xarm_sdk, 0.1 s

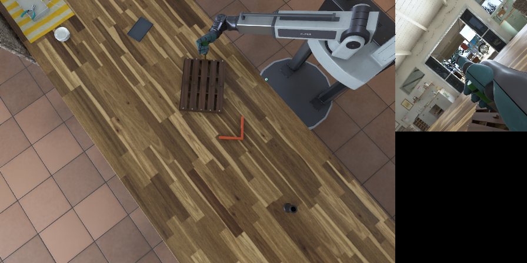R 585 -383 225, 52 85 8, 84 -52 12, 0, tips 66 95 79, 21 40 79, 5 36 76, -11 35 75, -28 39 75. Base. Camera 1005 122 1434, -11 -17 -98, -79 61 -2
arm.set_servo_cartesian([585.2, -382.7, 225.1, 54.9, -81.8, -176.5])
arm.set_gripper_position(0)
arm.move_thumb(65.8, 95.1, 79.3)
arm.move_index(21.3, 39.7, 79.1)
arm.move_middle(5.1, 35.8, 76.3)
arm.move_ring(-11.0, 34.6, 74.9)
arm.move_little(-27.7, 39.3, 74.6)
base.move(0.0, 0.0, 0.0)

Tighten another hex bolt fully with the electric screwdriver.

arm.set_servo_cartesian([585.6, -382.8, 222.7, 52.6, -81.3, -174.1])
arm.move_thumb(63.9, 95.9, 79.5)
arm.move_index(21.8, 39.2, 72.7)
arm.move_middle(5.4, 36.4, 69.8)
arm.move_ring(-11.2, 34.4, 69.3)
arm.move_little(-27.7, 38.8, 72.3)
